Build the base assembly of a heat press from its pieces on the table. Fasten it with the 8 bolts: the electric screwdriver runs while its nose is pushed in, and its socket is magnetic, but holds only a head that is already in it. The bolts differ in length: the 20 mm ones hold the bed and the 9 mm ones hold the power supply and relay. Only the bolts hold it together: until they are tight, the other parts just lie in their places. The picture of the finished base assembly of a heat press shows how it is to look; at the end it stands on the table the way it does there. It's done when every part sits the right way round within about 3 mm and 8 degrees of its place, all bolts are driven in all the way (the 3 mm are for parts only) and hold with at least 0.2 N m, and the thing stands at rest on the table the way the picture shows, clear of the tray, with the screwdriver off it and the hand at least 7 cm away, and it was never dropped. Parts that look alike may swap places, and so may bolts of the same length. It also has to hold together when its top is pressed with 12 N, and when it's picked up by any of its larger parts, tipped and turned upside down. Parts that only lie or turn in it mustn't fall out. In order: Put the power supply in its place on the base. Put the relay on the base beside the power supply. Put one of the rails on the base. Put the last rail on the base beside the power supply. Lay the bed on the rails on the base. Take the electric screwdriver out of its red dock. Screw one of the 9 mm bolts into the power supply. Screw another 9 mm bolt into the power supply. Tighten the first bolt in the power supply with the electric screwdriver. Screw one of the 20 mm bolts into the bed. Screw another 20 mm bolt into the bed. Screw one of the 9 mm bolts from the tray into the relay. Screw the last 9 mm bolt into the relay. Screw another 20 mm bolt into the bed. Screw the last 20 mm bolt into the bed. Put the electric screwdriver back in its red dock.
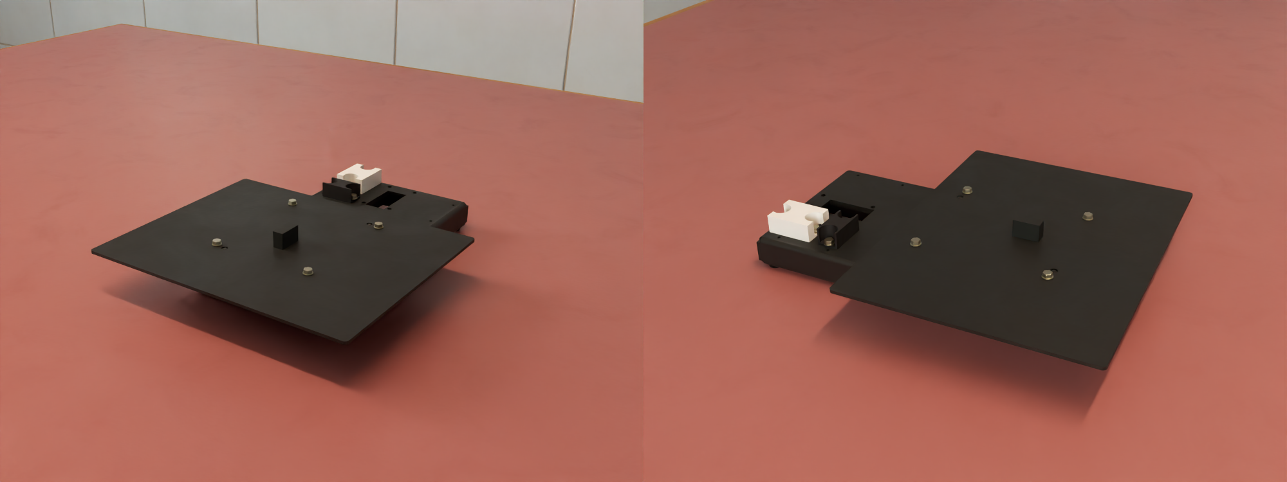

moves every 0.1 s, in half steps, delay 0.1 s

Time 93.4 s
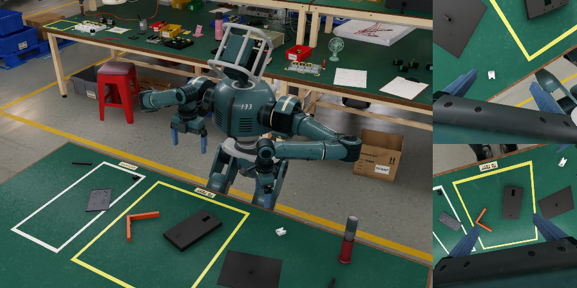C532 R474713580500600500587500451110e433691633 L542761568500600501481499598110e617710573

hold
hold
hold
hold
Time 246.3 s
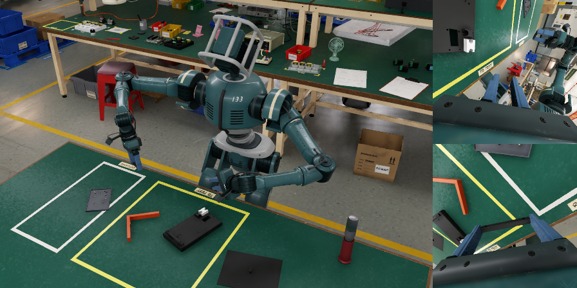C532 R415770631519596478446529579097e388706714 L493760589444550566468413538025e595732577

R591490442480440508500 Le501508496
R588488443479440510500e495484420
R588488445479442510500
R584484445478444512500
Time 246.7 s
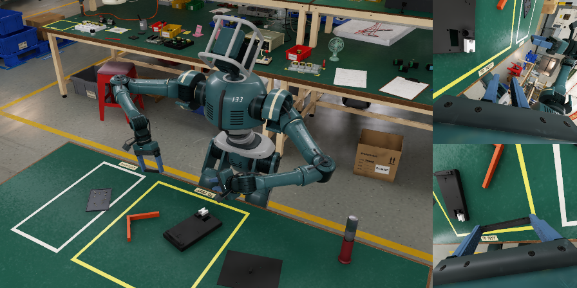C532 R434768619523593473416533543097e387703697 L493760589444550566468413538025e596734576

R586490446478444512500
R587492444478444512500e514488409
R588492443477442514500
R588492443476442515500
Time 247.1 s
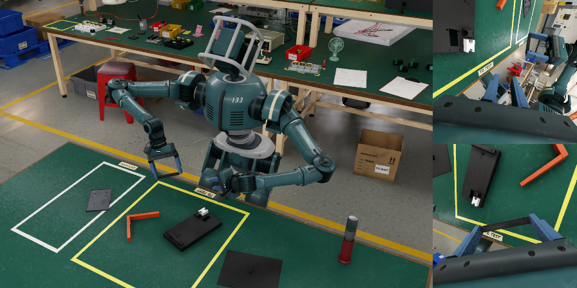C532 R453766608527591469404528500097e390701678 L493760589444550566468413538025e596733576

R589494444476444515500
R591496442475444517500e540494409
R586496446476446515500
R575496451477452514500
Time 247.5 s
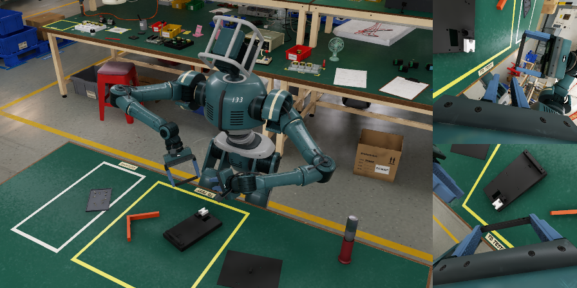C532 R472765596530589465411513456097e399700659 L493760589444550566468413538025e596734576

R558496462482464510500
R541498474487476508500
R522498485492486505500e516492479
R509500494
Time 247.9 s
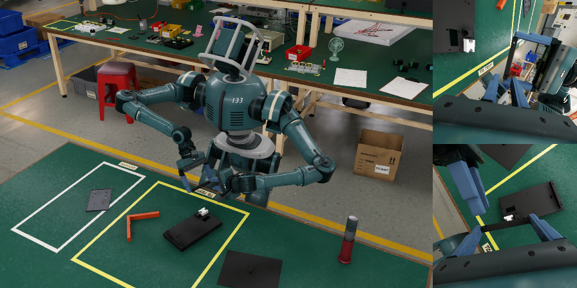C532 R483764589533587463424501435097e405700650 L493760589444550566468413538025e596733576

R501500498
hold
hold
hold
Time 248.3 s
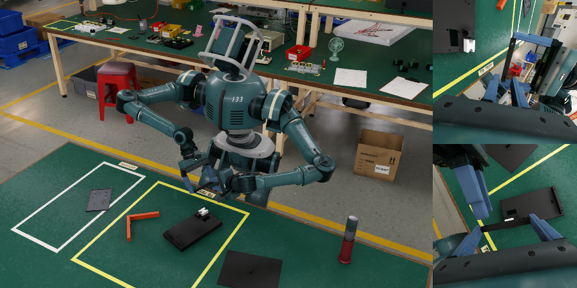C532 R484764588533586462425500434097e405699650 L493760589444550566468413538025e596733577

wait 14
L496500499
L491502496
L484504495
L478506493502500501500
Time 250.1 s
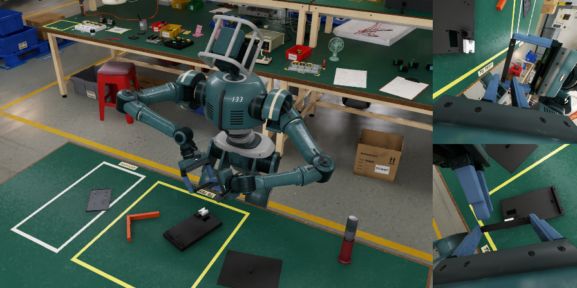C532 R484764588533586462425500434097e405699650 L492760588444550566468413538025e594734576

L473508494
L471508493
L475508498
L479508503
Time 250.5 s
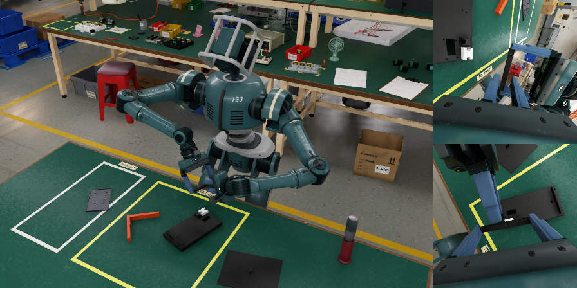C532 R484764588533586462425500434097e405699650 L487762587444549567468413537025e588735575

L483508508
L489508510
L493506510
L496504507500498500500
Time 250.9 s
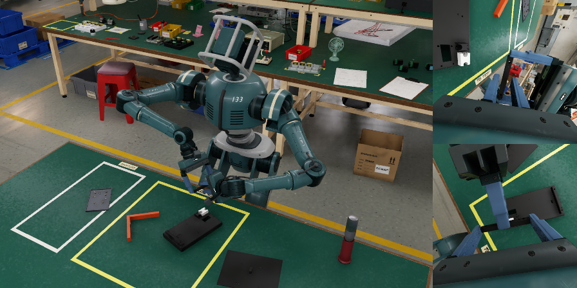C532 R484764588533586462425500434097e405699650 L484764589444549566468413537025e586737574

hold
L500502500
hold
hold
hold
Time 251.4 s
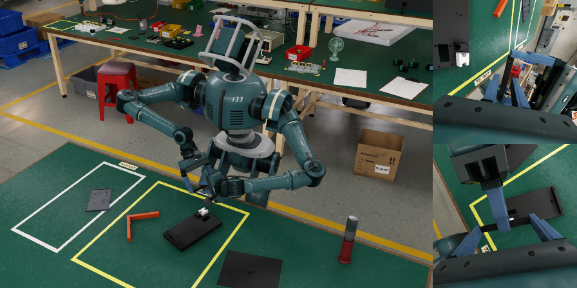C532 R484764588533586462425500434097e405699650 L483764589443549566468413537025e586737574

L500500500500500500476
hold
hold
hold
hold
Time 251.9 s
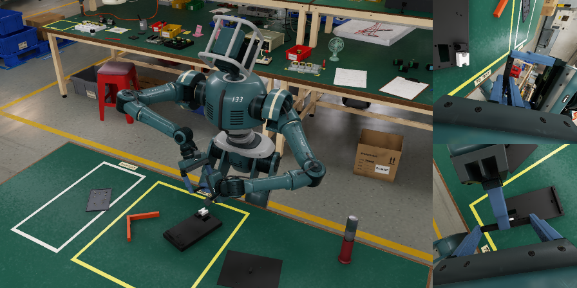C532 R484764588533586462425500434097e405699650 L483764589443549566468413537010e586737574

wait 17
R500500500500500500514
hold
hold
hold
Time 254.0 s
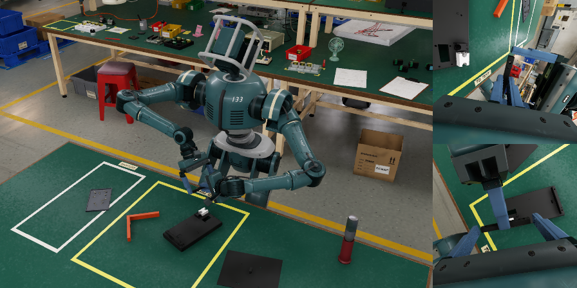C532 R484764588533586462425500434110e405699650 L483764589443549566468413537010e586737574

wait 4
R499498502
R497490505 L498502496501498496500
R492482509 L497504493500494488500
R485472516502500501500 L493508488501488477500
R476464525503500502460 L491512485500482467500
